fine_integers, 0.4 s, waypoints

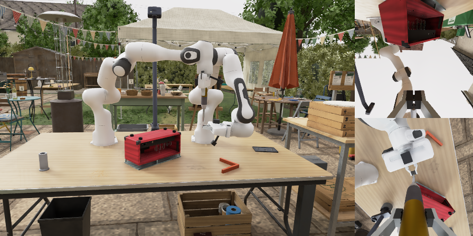R 405 260 1153, 0 2 -100, 91 -40 -1, 34. L 406 271 953, -8 -99 8, 100 -8 0, 2. Camera 1767 -82 1281, -97 14 -19, 13 99 2
40530,25990,115321,-26165,-17030,-171,3375,40584,27102,95346,12089,11155,-13067,227

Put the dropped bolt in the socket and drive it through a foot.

40513,26026,115505,-26167,-17037,-178,2371,40588,26871,95275,11337,10482,-13520,455
